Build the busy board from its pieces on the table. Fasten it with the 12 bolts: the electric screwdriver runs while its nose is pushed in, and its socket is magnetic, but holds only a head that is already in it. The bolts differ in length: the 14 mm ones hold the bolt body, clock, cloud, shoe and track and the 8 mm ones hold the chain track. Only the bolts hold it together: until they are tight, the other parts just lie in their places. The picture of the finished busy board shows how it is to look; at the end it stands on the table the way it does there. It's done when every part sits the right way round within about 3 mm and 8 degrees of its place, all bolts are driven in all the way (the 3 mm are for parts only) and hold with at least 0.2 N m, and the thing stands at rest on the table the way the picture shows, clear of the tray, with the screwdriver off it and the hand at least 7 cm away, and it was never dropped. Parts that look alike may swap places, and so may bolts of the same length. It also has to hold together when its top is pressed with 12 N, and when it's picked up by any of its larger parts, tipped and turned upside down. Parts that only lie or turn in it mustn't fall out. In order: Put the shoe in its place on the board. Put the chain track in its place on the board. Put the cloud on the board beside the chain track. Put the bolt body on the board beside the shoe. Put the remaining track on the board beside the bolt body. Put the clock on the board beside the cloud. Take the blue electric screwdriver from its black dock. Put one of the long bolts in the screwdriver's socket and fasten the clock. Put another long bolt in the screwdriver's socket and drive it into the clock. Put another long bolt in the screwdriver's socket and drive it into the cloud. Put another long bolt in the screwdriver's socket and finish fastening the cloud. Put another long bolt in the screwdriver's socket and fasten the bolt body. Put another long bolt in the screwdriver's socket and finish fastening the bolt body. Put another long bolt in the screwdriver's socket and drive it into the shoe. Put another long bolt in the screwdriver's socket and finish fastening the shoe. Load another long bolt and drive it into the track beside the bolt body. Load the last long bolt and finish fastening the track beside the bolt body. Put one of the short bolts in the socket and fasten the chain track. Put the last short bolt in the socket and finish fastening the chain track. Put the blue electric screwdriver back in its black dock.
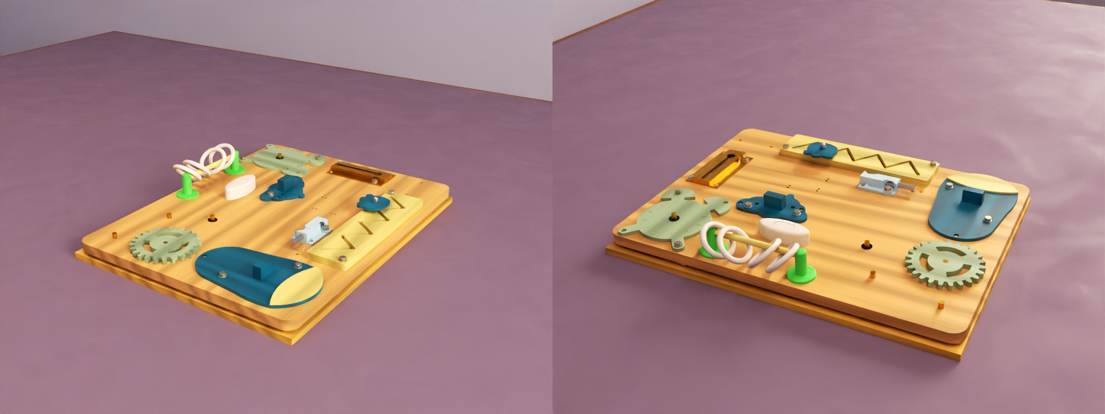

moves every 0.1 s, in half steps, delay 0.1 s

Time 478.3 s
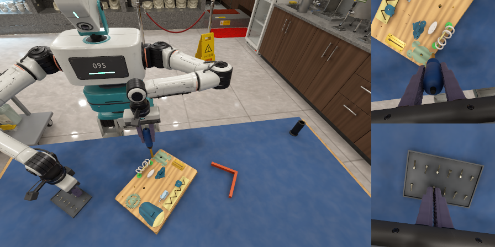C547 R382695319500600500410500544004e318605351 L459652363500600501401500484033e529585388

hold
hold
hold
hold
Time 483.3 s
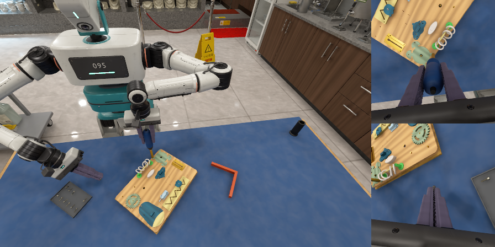C547 R410682335566575502436557449002e299613366 L459654363500600500401500484033e529586388

R557486537457460453500
R553484536454464456500
R553484536452470457500
R553484536448474455500
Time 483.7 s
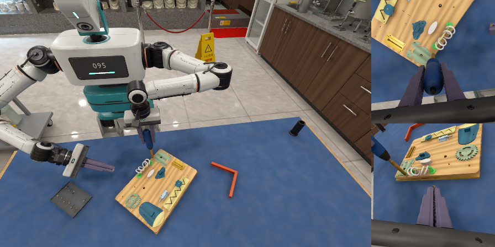C547 R422678344587550504475549417002e299626374 L459654363500600500401500484033e529586388

R551486535447478454500 L498508499
R551484535446480455500
R543486533452484460500
R531490525463488469500
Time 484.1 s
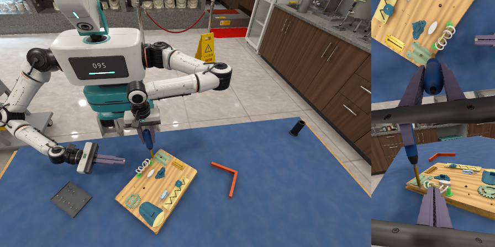C547 R434674351598520505502517401002e307647389 L459654363501600501401501484033e529586388

R521494516475494479500
R509496508
hold
R500502500499498502500 L500506500
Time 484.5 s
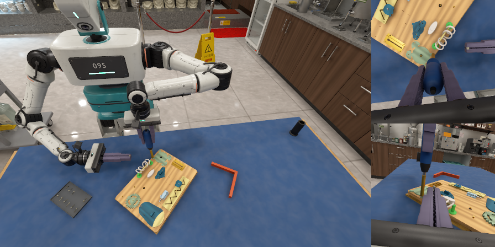C547 R437673354599508507507502400002e311652393 L459654363500600501401501484033e529586388

hold
R500500500500500500500
hold
L498506499
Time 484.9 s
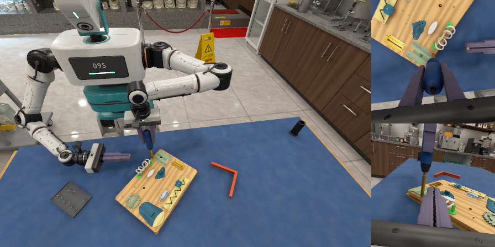C547 R437673355599508508507502400002e311652393 L459654363500600500401500484033e529586388

hold
hold
L499506502
hold
